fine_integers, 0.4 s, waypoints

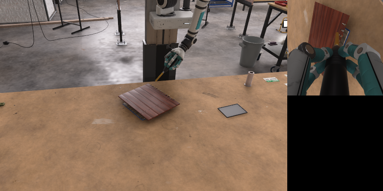R 378 -40 158, 40 -69 -60, 27 72 -64, 27, tips 0 -20 146, 21 -7 147, 14 18 147, -12 18 146, -19 -6 146. Base. Camera 1743 -397 864, -82 11 -56, 14 99 0
37848,-4000,15792,1331,24394,-10135,2721,0,-2006,14620,2088,-677,14704,1359,1848,14656,-1243,1793,14605,-1929,-607,14585,0,0,0

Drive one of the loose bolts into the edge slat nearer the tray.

35542,-2587,13491,-6820,24012,-14429,1264,100,281,13229,-1220,821,12202,-380,-1434,11956,917,-632,12310,768,269,12688,0,-9,-1
